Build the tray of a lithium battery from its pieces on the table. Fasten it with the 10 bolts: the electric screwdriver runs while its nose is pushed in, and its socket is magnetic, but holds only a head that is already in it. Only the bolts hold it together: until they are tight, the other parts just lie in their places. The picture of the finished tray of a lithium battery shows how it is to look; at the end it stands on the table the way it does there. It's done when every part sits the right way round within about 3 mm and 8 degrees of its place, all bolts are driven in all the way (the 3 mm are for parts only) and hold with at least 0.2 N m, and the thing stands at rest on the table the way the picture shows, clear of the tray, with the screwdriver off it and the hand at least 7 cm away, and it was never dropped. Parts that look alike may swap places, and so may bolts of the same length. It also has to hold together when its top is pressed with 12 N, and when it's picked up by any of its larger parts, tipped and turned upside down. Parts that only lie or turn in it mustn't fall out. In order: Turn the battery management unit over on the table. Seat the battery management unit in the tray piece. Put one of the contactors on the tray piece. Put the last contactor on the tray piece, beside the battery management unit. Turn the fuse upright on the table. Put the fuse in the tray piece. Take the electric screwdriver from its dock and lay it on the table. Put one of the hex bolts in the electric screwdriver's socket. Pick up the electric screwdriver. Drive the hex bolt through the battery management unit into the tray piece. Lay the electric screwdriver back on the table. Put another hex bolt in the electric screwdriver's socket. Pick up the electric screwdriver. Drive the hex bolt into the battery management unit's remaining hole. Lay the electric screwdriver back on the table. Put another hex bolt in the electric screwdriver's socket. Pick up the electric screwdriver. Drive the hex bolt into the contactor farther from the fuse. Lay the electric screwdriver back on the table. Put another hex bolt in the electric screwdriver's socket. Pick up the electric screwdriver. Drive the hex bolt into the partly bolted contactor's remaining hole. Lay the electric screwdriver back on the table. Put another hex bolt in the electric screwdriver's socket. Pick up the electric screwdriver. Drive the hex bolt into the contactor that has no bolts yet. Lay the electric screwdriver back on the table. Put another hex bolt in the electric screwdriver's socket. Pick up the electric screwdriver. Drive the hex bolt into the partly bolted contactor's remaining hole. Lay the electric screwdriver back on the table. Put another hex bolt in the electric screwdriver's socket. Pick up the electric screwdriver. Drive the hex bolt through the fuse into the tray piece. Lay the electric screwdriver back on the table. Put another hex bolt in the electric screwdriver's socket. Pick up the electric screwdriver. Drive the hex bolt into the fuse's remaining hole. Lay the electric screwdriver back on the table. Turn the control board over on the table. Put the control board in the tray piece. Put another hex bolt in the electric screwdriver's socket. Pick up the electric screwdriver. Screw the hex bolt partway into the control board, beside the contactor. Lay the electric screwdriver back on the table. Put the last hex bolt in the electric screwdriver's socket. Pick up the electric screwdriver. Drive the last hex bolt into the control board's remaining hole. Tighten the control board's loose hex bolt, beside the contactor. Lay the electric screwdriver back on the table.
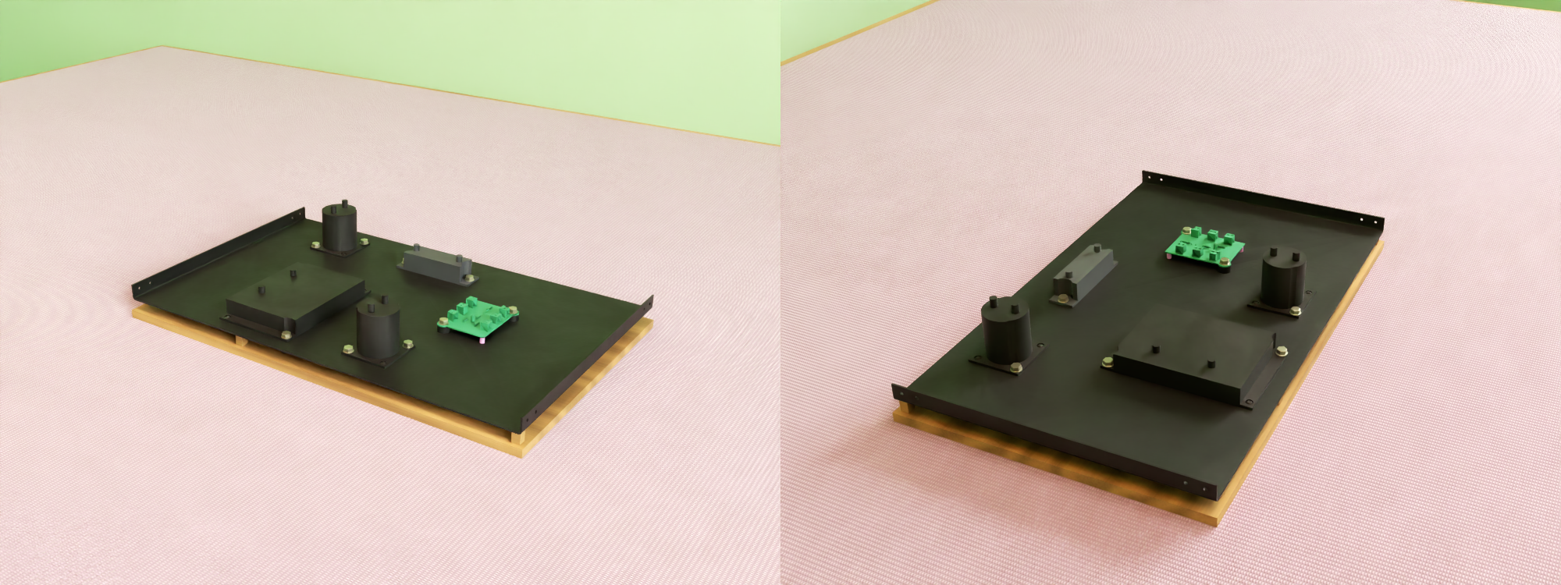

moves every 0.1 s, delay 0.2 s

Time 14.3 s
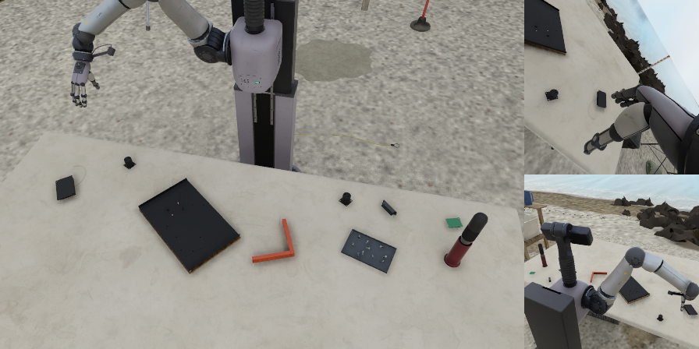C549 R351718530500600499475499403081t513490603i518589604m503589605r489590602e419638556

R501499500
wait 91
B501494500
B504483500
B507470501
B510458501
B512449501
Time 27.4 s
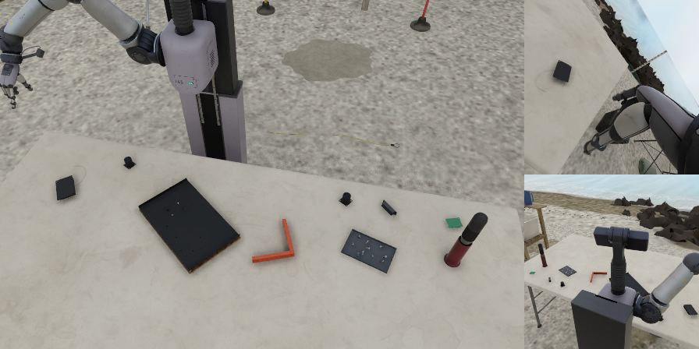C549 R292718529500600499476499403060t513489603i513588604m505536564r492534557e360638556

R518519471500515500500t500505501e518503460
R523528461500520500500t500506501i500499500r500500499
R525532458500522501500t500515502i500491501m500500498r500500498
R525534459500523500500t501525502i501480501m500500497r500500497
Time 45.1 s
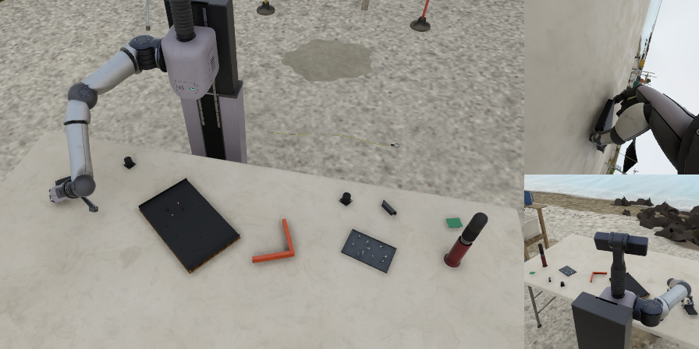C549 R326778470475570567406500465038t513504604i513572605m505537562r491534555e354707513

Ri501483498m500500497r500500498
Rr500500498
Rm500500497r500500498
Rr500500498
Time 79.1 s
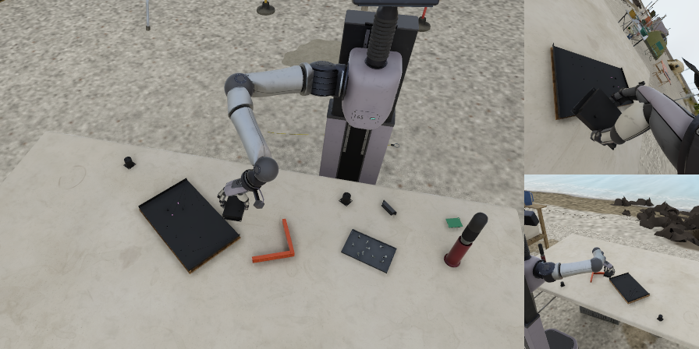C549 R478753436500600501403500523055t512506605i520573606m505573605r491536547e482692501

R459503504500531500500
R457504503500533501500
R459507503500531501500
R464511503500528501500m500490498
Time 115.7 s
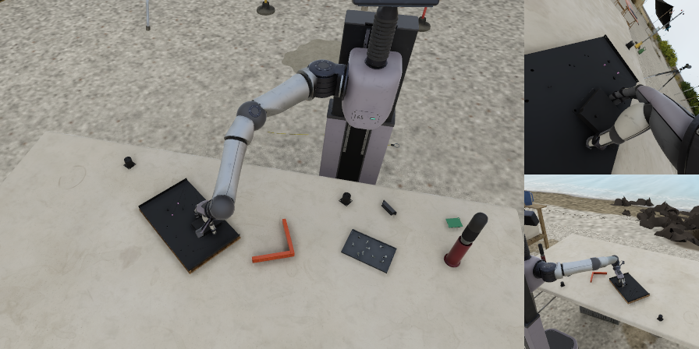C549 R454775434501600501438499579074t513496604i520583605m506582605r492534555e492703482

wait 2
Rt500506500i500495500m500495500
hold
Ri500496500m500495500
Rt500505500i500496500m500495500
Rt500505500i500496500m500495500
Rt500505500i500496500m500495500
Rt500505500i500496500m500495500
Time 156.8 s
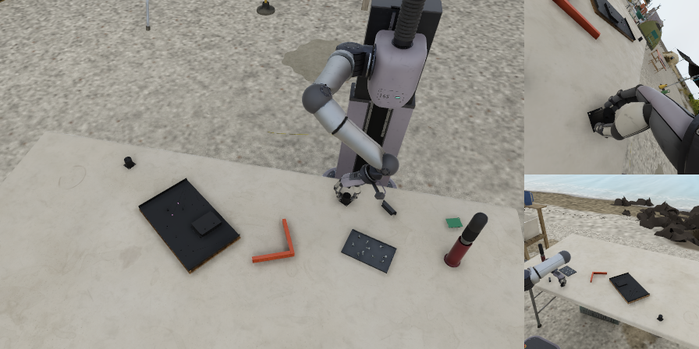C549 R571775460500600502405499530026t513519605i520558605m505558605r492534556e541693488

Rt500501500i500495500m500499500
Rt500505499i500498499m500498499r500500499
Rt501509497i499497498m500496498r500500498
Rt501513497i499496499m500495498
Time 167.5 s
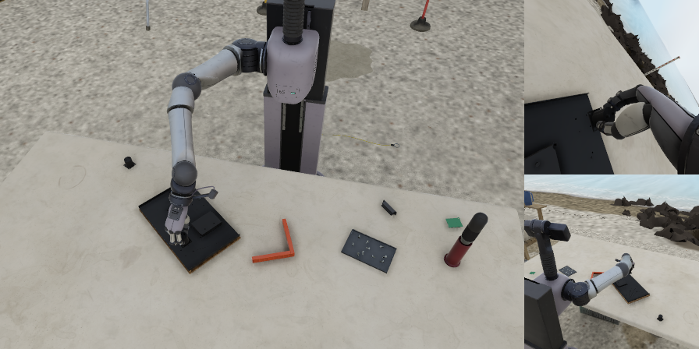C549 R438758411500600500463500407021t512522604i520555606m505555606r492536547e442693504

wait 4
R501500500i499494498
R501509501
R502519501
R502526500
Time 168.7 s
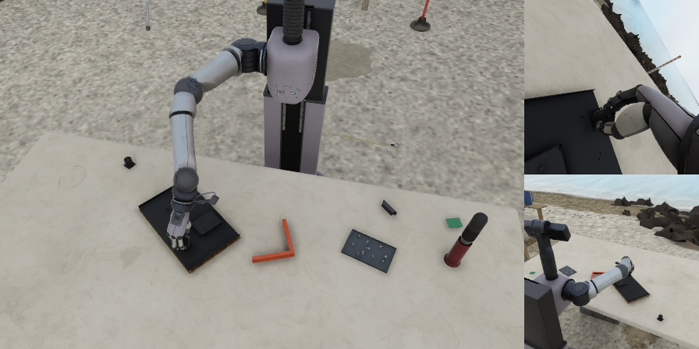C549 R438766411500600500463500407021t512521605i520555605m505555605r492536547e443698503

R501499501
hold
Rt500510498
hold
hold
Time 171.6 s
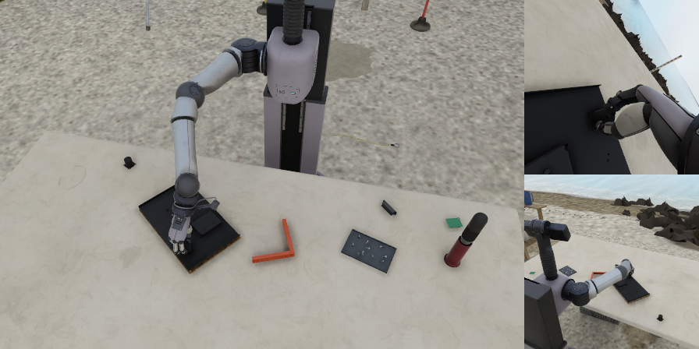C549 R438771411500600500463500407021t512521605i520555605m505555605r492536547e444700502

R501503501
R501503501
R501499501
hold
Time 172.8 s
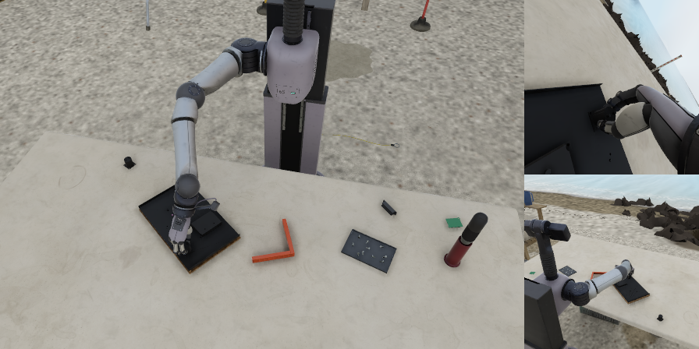C549 R438772411499600500463500407016t512525604i519553605m505554605r492536547e444700502

R501499500500498500500
R501500500500495500500
R501500501
R501500501500500500500
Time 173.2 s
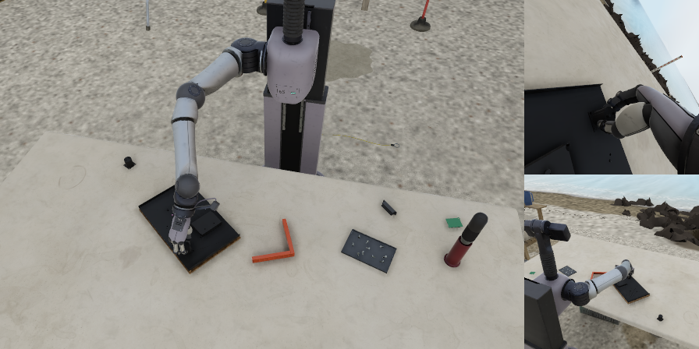C549 R438772411500600500465500406016t512524604i519553605m505554605r492536547e444701502

R501499501500505500500
R502499501500508500500
hold
R501499502500501500500
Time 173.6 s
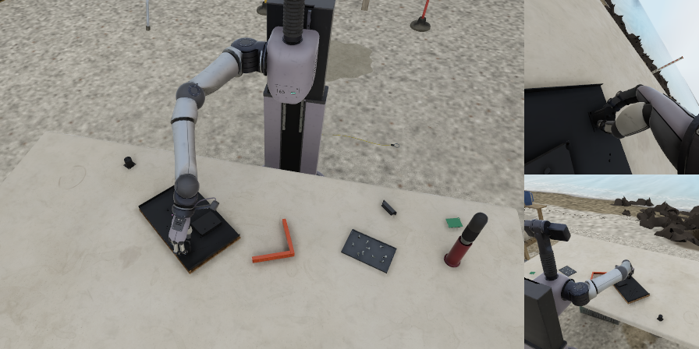C549 R438772411500600500462500407016t512524604i519553605m505554605r492536547e444700502

R501499502500495500500
R500499502500492500500
Rt501508498
R500499501500500500500
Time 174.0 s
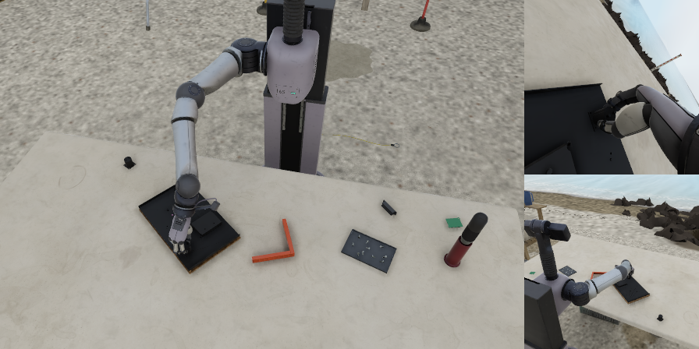C549 R438772412500600500464500407016t512525604i520553605m505554605r492536547e443700503

R500499500500505500500t500508498
R500499500500507501500
R500499500500506501500
R501499500500501500500
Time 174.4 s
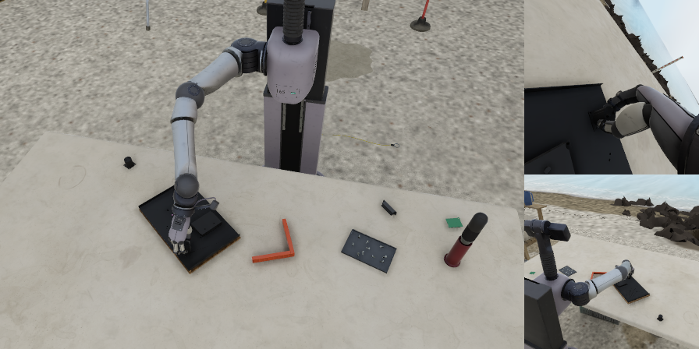C549 R438772412500600500462500407016t512525604i520553605m505554605r492536547e444700502

R501499500500497500500
hold
R502499501
hold
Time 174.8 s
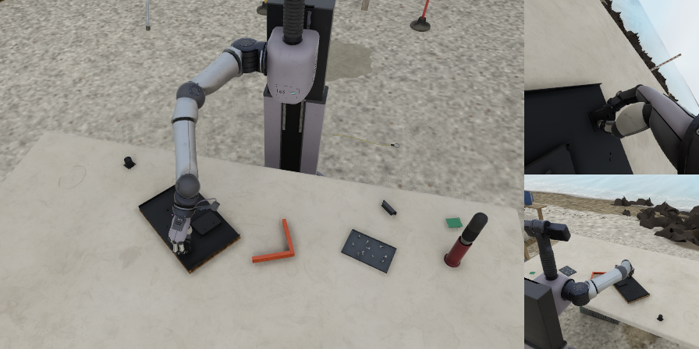C549 R438772411499600500463500407016t512525604i520553605m505554605r492536547e444700502

hold
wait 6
R501500500t500506499i500497500m500496499
Rt500502500i500499500m500499500
Rt500499500i500501500m500501500
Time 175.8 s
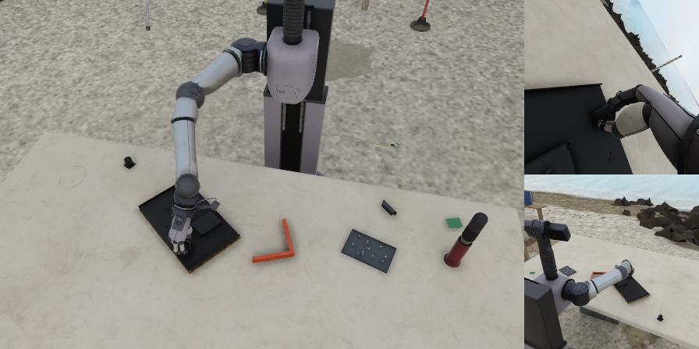C549 R438772412499600500463499407016t512525604i520553605m505554605r492536547e444700502

Rt500499500i500502500m500502500
hold
hold
Rt500497500i500502500m500503500
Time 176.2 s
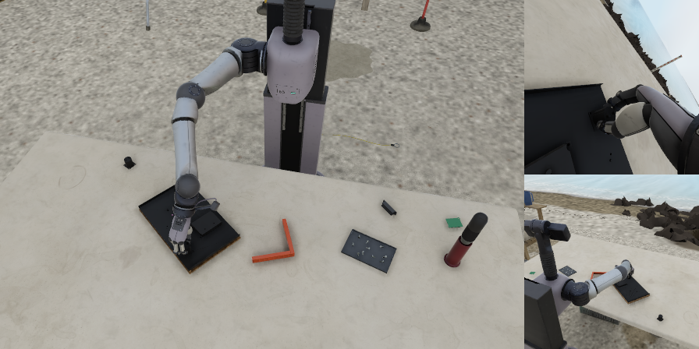C549 R438772411500600500463500407019t512523605i520555605m504555605r492536547e444700502

hold
Rr500500501
Ri500501500r500499504
Rt501497500i500504500m501503500
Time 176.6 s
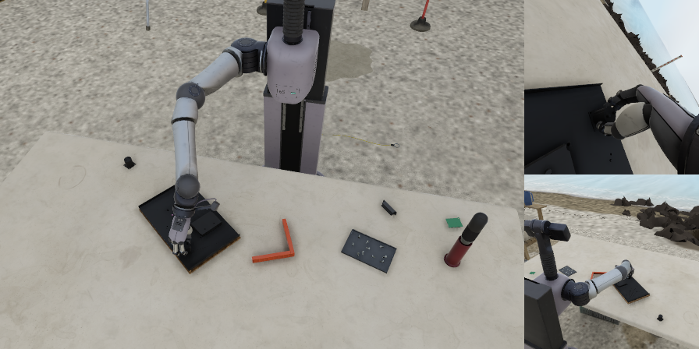C549 R438772411500600500463500407024t512520605i520557605m504558605r492536547e444700502

Ri500504500r500499504
Rr500499504
Ri500502500r500499504
Rr500499503
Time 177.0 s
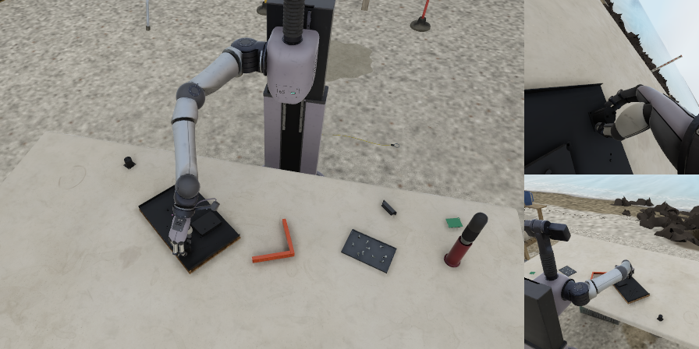C549 R438772411500600500463500407030t513518604i520560605m505561605r492535552e444700502

hold
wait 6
R501492501
R500483502t500498500i500501500m500502500
R500471501t500492500i500507500m500508500
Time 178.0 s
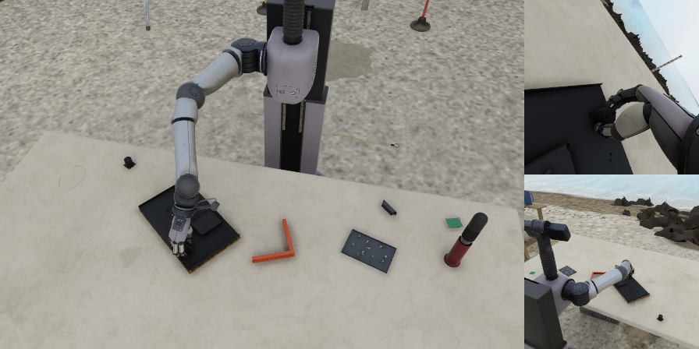C549 R438772411500600500463500407031t513518604i520561605m505561605r492534555e444700502

R501463501m500507500
R502469500
R501481500
hold
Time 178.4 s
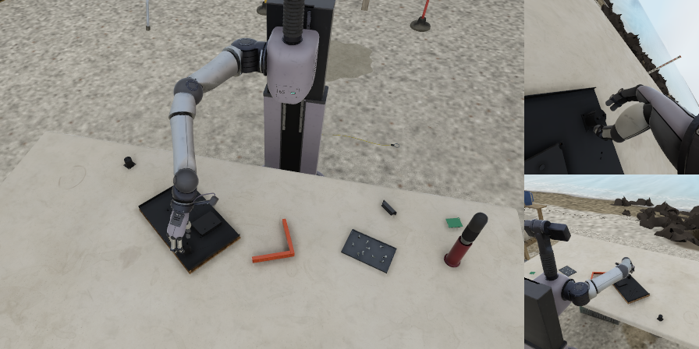C549 R438762412500600499463499407044t513511605i520567605m505568605r492534555e442695504

R501497501
hold
hold
hold
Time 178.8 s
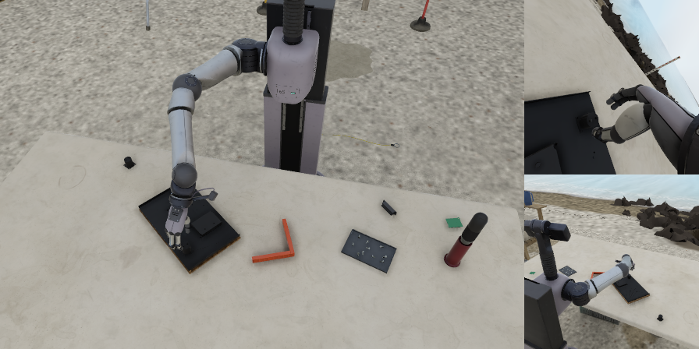C549 R438760412500600500463500407046t513510604i520568605m506568605r492534555e442694504

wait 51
B498500500
B489497500
B474493501
B460490502
B451488502
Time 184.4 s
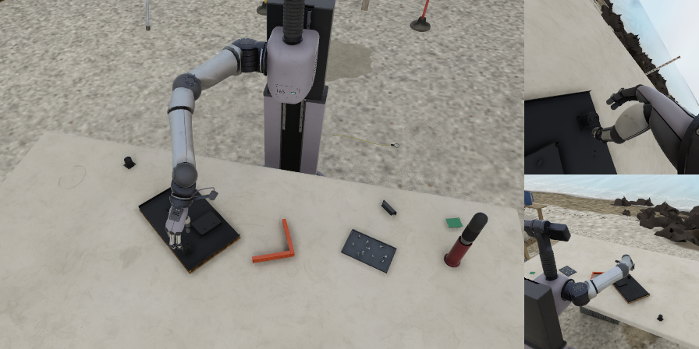C549 R438760414500600500463500407046t513510604i520568605m506568605r492534555e442694510

B449487502
B453488502
B462491501
B476494501
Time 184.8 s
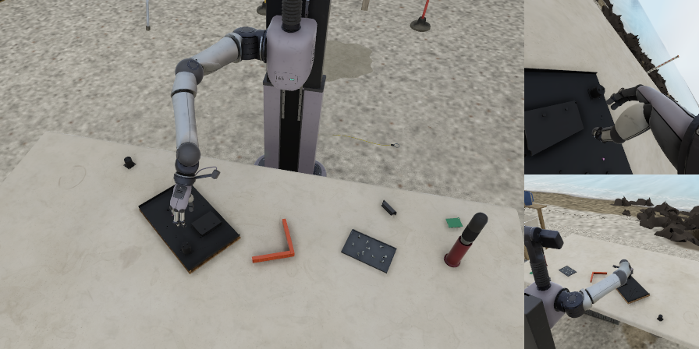C549 R439759437500600499464499407046t513510604i520568605m506568605r492534555e442694531

hold
hold
hold
hold
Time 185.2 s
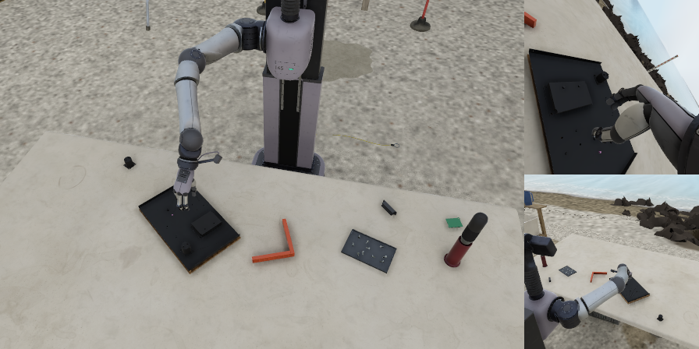C549 R439759445499600499464499407046t513510604i520568605m506568605r492534555e442694537

hold
hold
hold
hold
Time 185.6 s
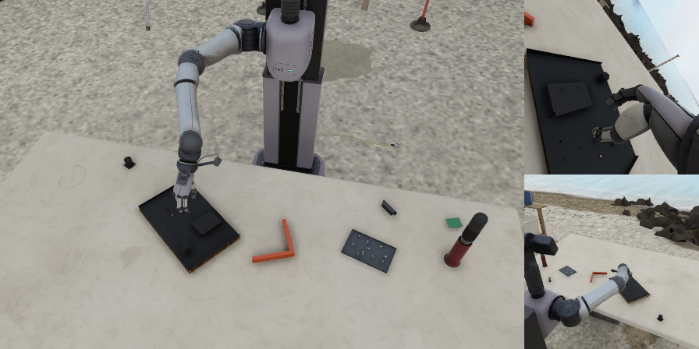C549 R439759444500600500464500407046t513510604i520568605m506568605r492534555e442694537

hold
hold
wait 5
R496499506500502500500
R483499518500507500500
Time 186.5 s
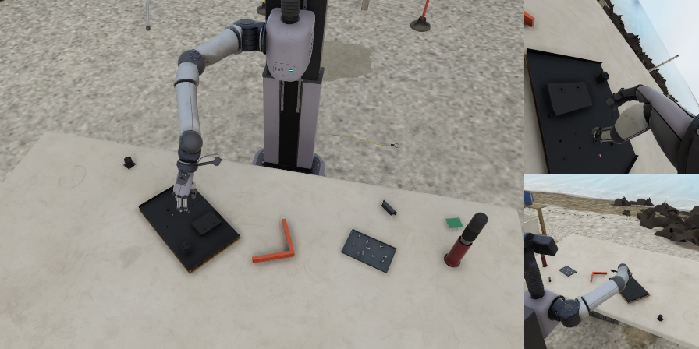C549 R439760444500600500464500407046t513510604i520568605m506568605r492534555e442694537

R471499530500512500500
R464498538500515500500
R461497541500516500500
R459497542500516500500
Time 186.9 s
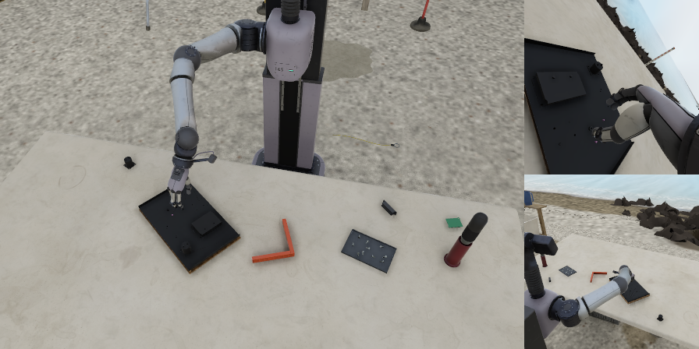C549 R431760453500600500453500411046t513510604i520568605m505568605r492534555e436691543

R457498542500516500500
R457498540500516500500
R458498540501517500500
R459498540501517500500
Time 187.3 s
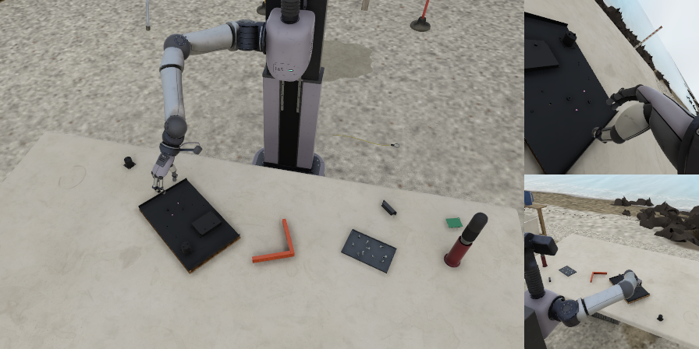C549 R418759465500600499439499421046t513510604i520568605m505568605r492534555e429688552

R459497541501517500500
R458497542501516501500
R458497542500516501500
R457498542500516500500e487508533
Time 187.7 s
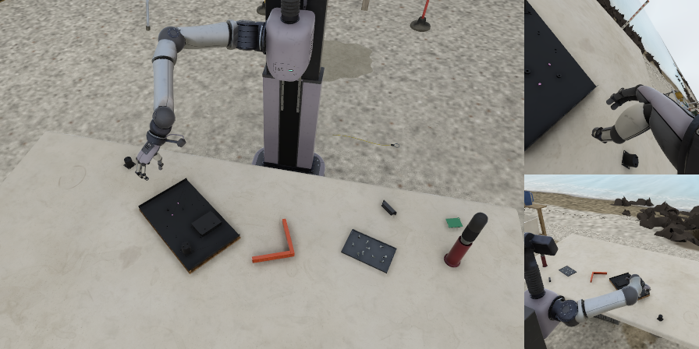C549 R402758481500600500423500436046t513510604i520568605m505568605r492534555e422687566

R457498542500516500500
R458498540501516500500
R459497539501516500500
R458496538500517500500
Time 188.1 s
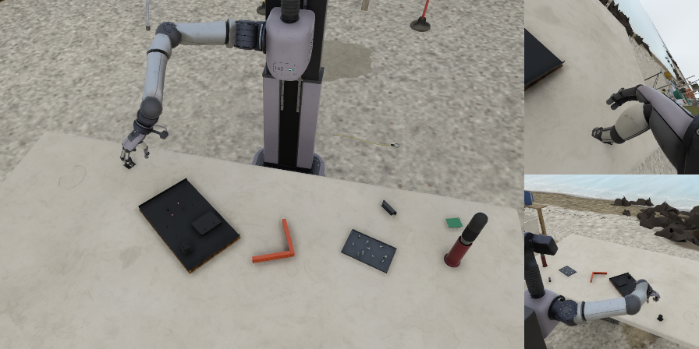C549 R387758495500600500412500452046t513510604i520568605m505568605r492534555e418690577

R463496534500515500500
R476497523
hold
hold
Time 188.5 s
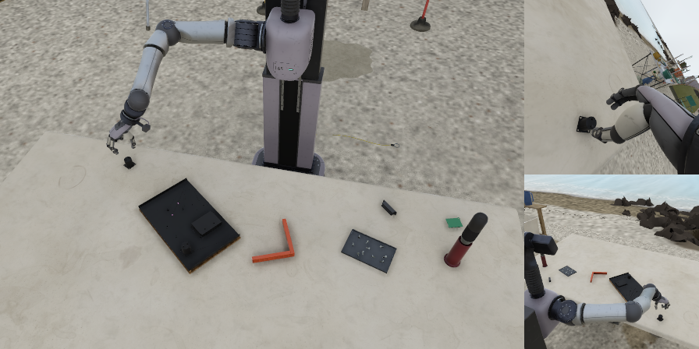C549 R374757507500600500405500468046t513510604i520568605m505568605r492534555e417692583

hold
hold
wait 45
R501503500
R501518500500499501500
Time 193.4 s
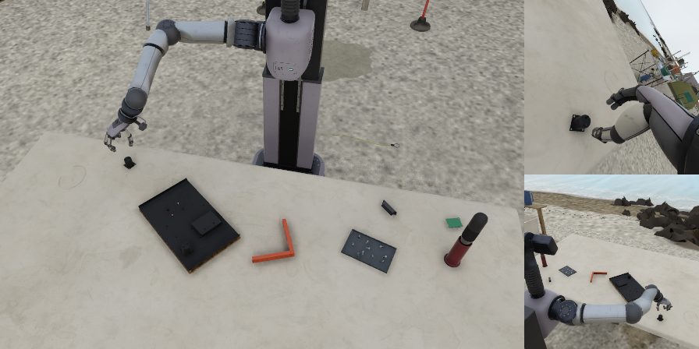C549 R374757507500600501405500469046t513510604i520568605m505568605r492534555e416692584

R501528500500498501500
R501524500
R501512500500499500500
hold
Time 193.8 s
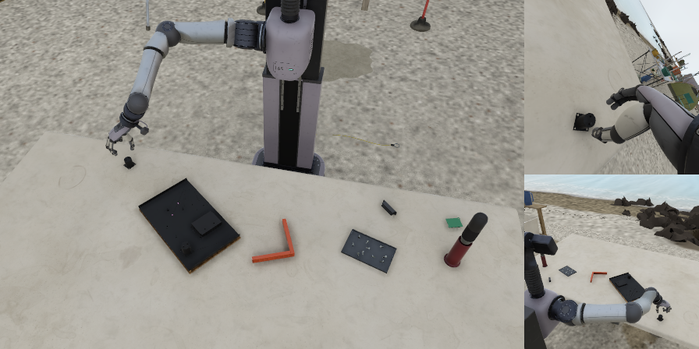C549 R373764507499600501406500467046t513510604i520568605m505568605r492534555e417693582

hold
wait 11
R501500500
R502508500
R502517499
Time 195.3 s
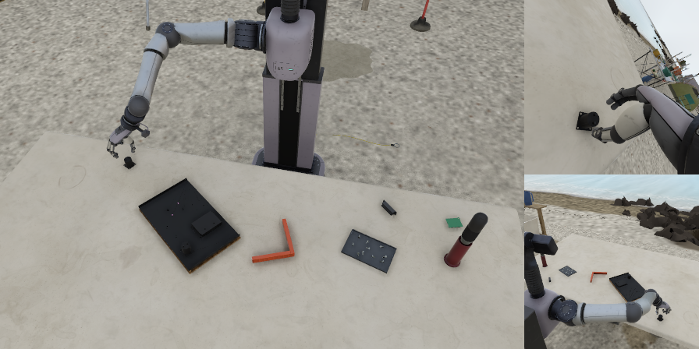C549 R374765507500600501406500467046t513510604i520568605m505568605r492534555e417693581

R502522499
R502522500
R502518500
R502514501
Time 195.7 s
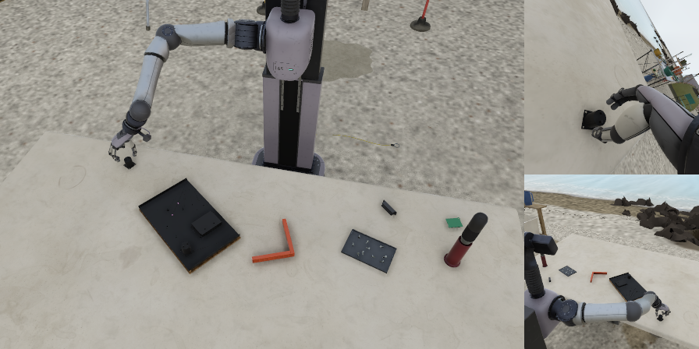C549 R374772507499600501406500467046t513510604i520568605m505568605r492534555e417694578

R501509501
hold
hold
hold
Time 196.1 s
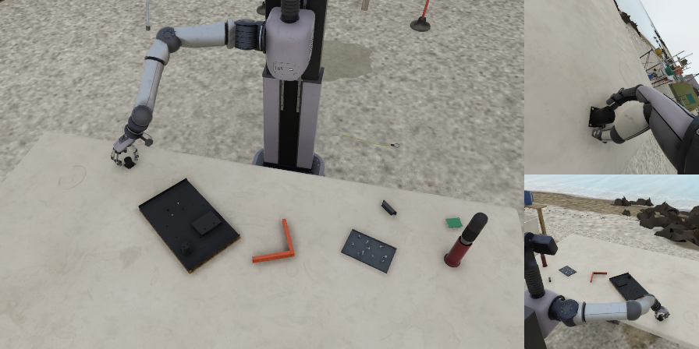C549 R374776507499600501406500467046t513510604i520568605m505568605r492534555e417695577

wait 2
Rt500502500i500499500m500499500
Rt500506500i500495500m500495500
hold
Rt500505500i500495500m500495500
Rt500504500i500496500m500495500
Rt500504500i500496500m500495500
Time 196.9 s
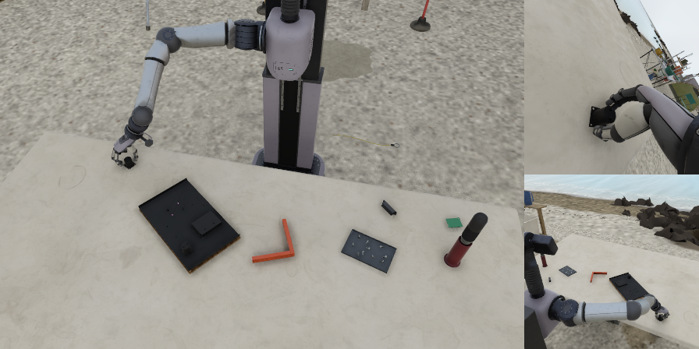C549 R374776507499600501406500467037t513515605i520564605m505564605r492534555e417695577

Rt500504500i500496500m500495500
Rt500504500i500496500m500495500
Rt500504500i500496500m500495500
Rt500505500i500496500m500495500
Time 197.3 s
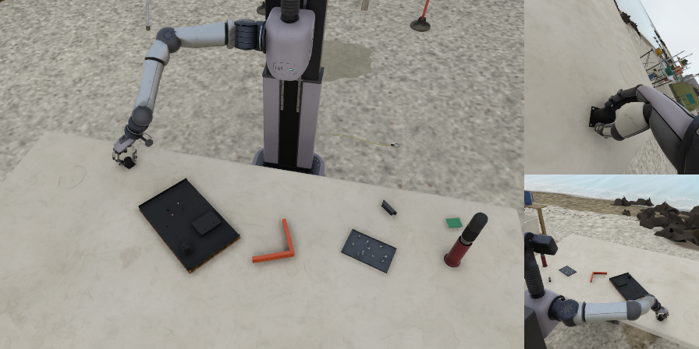C549 R374776507499600501406500467027t513519605i520559605m505558605r492534555e417695577

Rt499500500i500496500m500495500
Rt500504499i500499500m500499499
Rt501508498i499498499m500497498r500500499
Rt501512497i499497499m500497498r500500497
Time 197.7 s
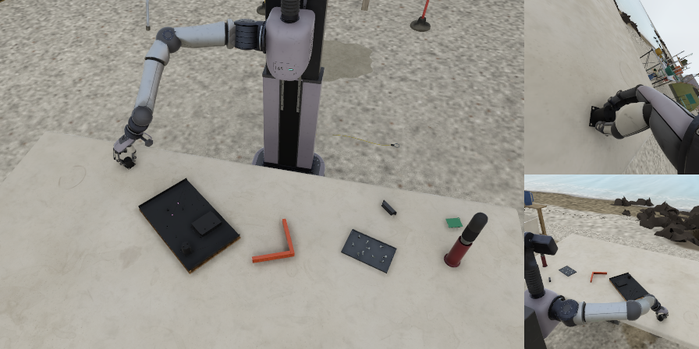C549 R374776507499600501406500467023t513520605i520556605m505554606r492534555e417695577

hold
Ri500495499m500495499
Rr500500498
Rr500500498
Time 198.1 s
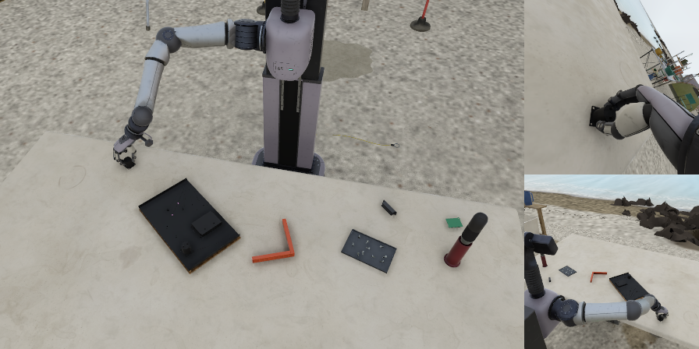C549 R374776507499600501406500467021t513522604i520557605m506555605r492534552e417695577

Ri499495499m499495498r500500498
Rr500500498
Rr500501498
Rr500501498
hold
Rr500501499
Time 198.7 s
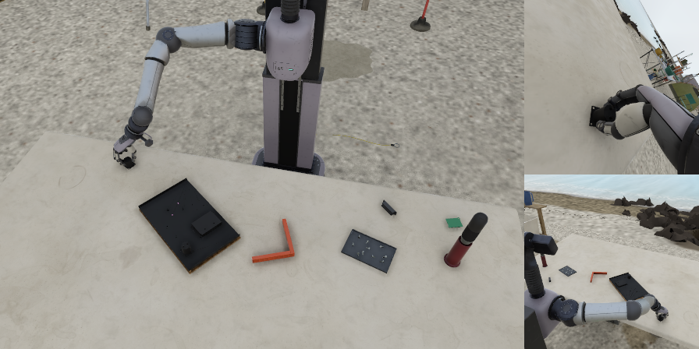C549 R374776507499600501406500467021t513522604i520557605m505555605r492535548e417695577

R501495500r500501499
R501489500
R501480500r500501499
R502473501
R502465501e498496516
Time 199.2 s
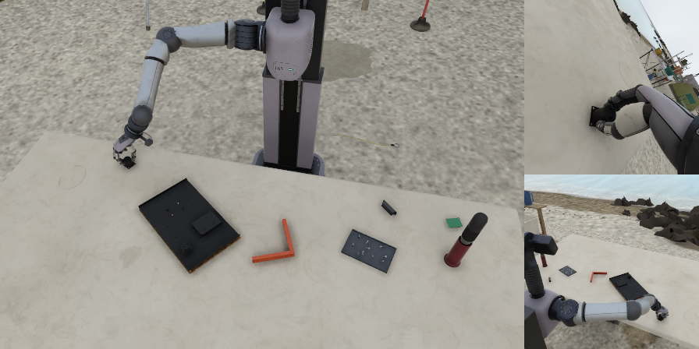C549 R374774507499600501406500467021t513522604i520557605m505555605r492536547e417694578

R502458501
R501462501
R501476501
hold
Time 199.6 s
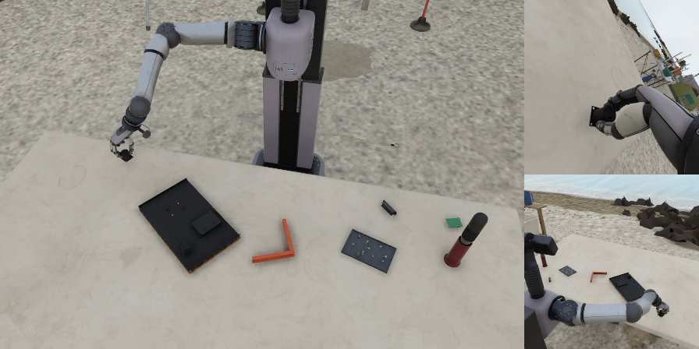C549 R374762507499600501406500467021t513522604i520557605m505555605r492536547e417693583

R501497500
Rt500510498
hold
hold
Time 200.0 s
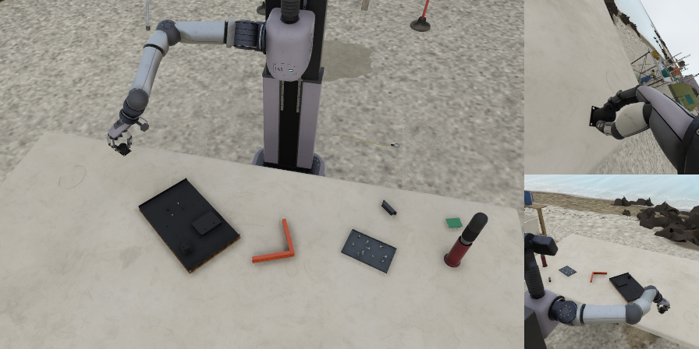C549 R374758508500600501406500467021t513522604i520557605m505555605r492536547e416692584

hold
R505499496
R520498485500501500500
R536498474500503500500
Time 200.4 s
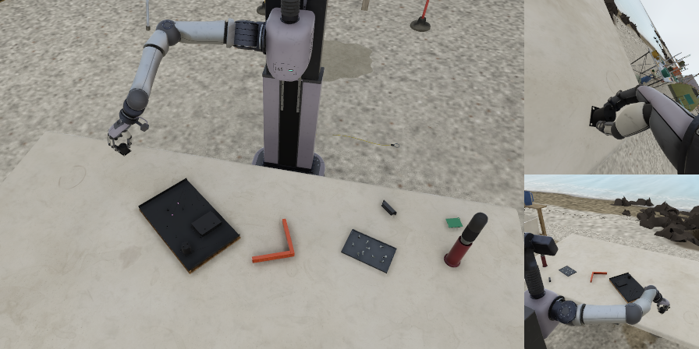C549 R374758507500600501406500467021t513522604i520557605m505555605r492536547e416692584

R546498466500504500500
R549498464500504500500
R550499464500504500500
R551500465500504500500
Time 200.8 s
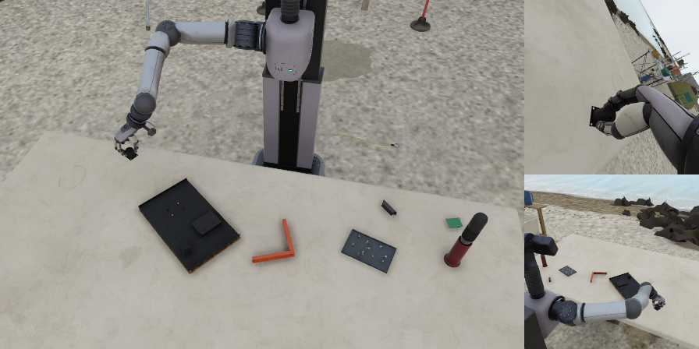C549 R386758499500600501405500470021t513522604i520557605m505555605r492536547e419689574

R553501463500504500500
R554501462500504500500e522498456
R554502462500504500500
R553502463500504500500i499494499
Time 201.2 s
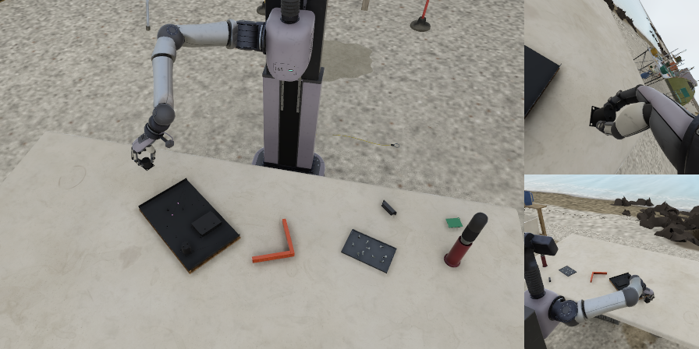C549 R403758486499600501403500475021t513522604i520557605m505555605r492536547e425686559

R551500464500504500500
R551498464500504500500
R551498464500504500500
R552499463499504500500i499495498
